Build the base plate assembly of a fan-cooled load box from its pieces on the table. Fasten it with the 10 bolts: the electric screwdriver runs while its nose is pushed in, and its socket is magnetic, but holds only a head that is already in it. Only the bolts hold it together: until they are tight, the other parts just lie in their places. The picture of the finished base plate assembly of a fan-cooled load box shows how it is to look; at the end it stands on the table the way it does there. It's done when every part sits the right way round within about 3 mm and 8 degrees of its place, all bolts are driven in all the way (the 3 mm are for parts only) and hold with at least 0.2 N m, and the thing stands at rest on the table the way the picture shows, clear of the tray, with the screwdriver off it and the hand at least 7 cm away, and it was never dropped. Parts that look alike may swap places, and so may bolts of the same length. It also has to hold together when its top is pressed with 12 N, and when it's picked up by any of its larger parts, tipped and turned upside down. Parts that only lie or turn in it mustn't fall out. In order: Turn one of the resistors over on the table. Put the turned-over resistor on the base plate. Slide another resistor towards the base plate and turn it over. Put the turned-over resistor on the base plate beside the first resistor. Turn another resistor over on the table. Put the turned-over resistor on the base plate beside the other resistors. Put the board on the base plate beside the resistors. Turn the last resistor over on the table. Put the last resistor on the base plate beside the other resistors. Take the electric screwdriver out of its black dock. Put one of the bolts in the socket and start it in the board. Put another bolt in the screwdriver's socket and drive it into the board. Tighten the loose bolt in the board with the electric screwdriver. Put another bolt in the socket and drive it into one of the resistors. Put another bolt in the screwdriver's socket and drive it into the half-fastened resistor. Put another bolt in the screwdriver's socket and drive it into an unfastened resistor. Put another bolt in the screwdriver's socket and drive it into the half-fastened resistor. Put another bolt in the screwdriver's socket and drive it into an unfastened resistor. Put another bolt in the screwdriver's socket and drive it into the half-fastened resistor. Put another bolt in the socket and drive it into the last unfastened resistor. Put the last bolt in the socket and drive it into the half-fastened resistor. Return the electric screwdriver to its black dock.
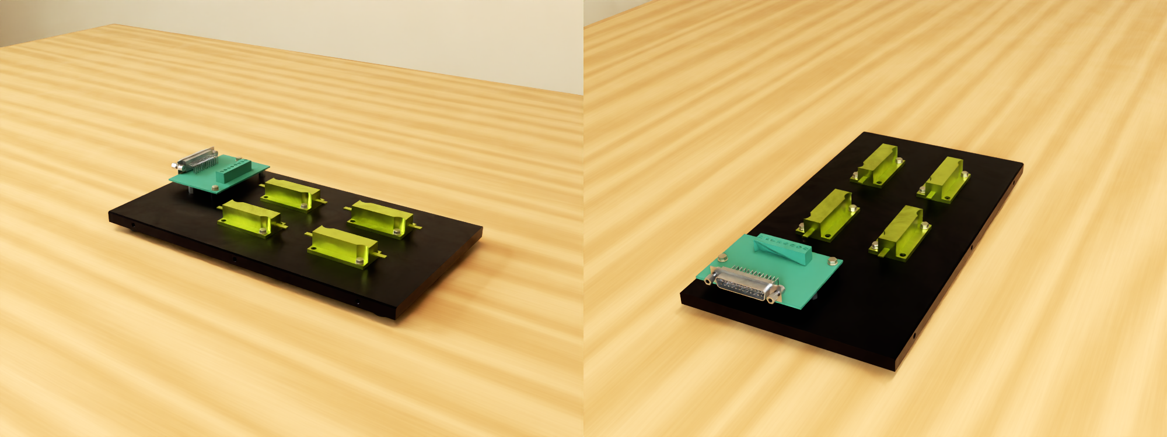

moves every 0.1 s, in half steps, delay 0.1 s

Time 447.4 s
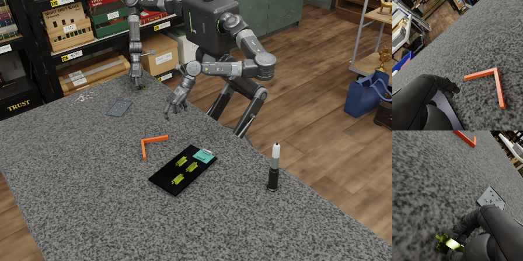C538 R405784729500600500498500400013t515534624i524561626m506563626r490540560l479540554e400693818 L467745601500600500580500560087t515504624i524402626m506402625r490459566l479460559e565699615

Rl500501498
Rr500501498
Rr500501498l500501499
Rl500501499
Rr500501499
Rr500502499
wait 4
R503480504
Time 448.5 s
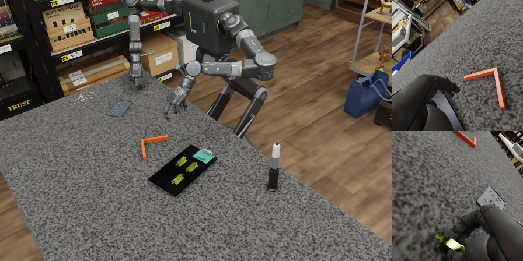C538 R405784729500600500498500400013t515534624i524561626m506563626r490543556l478542551e400693818 L467745601500600500580500560087t515504624i524402626m506402625r490459566l479460559e565699615

R503452504
R504426499
R504418499
R504438499
R502470500
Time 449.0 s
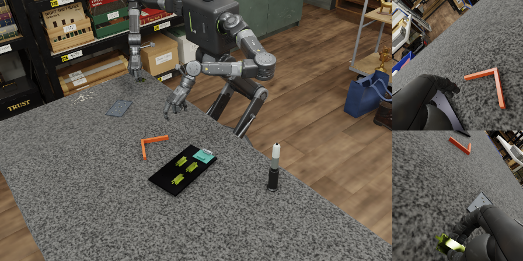C538 R405770730499600500498500400013t514534624i524560626m506563626r490543556l478542551e402688823 L467745601500600500580500560087t515504624i524402626m506402625r490459566l479460559e565699615

hold
hold
hold
hold
hold
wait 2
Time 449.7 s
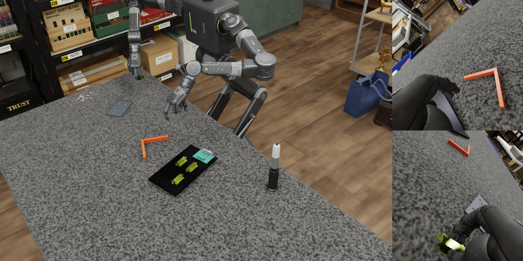C538 R406769730500600500498500400013t514534624i524560626m506563626r490543556l478542551e403687824 L467745601500600500580500560087t515504624i524402626m506402625r490459566l479460559e565699615

hold
B500503500
B500508500
B500514500
B500519500
B501525500
B501530500
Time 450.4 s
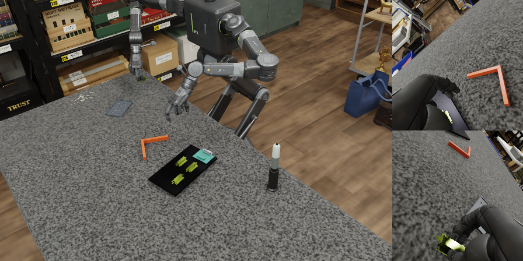C538 R408769726500600500498500400013t514534624i524560626m506563626r490543556l478542551e406687820 L470745597500600500580500560087t515504624i524402626m506402625r490459566l479460559e568699611

B501534500
B500538500
B501543500
B501547500
B501550501
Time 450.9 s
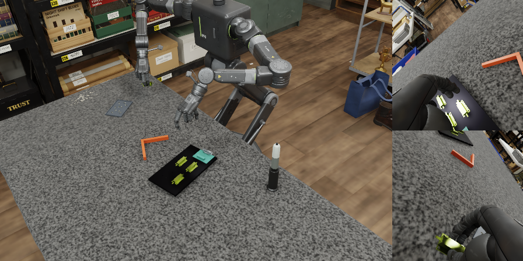C538 R420769710500600500498500400013t514534624i524560626m506563626r490543556l478542551e417687805 L481745582500600500580500560087t515504624i524402626m506402625r490459566l479460559e580699595

B501554501
B501558500
B501561500
B501563500
B501566500
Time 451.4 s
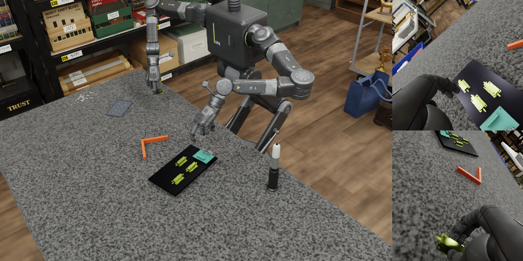C538 R438769686500600500499500400013t514534624i524560626m506563626r490543556l478542551e435687781 L499745558500600500580500561087t515504624i524402626m506402625r490459566l479460559e597699572

B501568500
B501569501
B501570501
B501571500
B501571500
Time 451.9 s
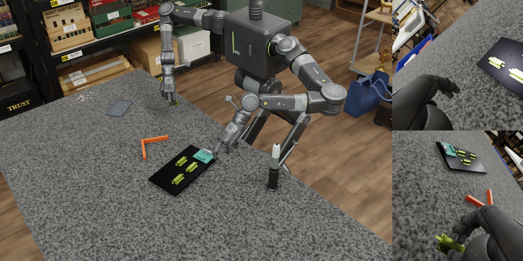C538 R460769657500600500499500400013t514534624i524560626m506563626r490543556l478542551e457687751 L521745528500600500579500561087t515504624i524402626m506402625r490459566l479460559e620699542

R500498500 B501571500
B502570500
B502569500
B501569500
B501567500
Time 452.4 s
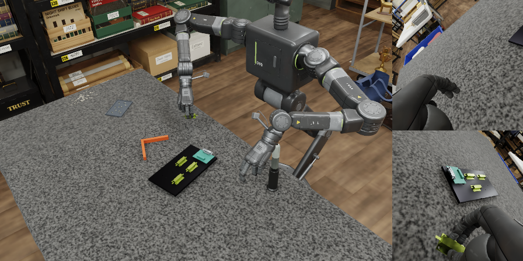C538 R483769626500600500499500400013t514534624i524560626m506563626r490543556l478542551e479687721 L544745498500600500579500561087t515504624i524402626m506402625r490459566l479460559e642699512

B501564501
B501562501
B501560500
B501556500
B501553500
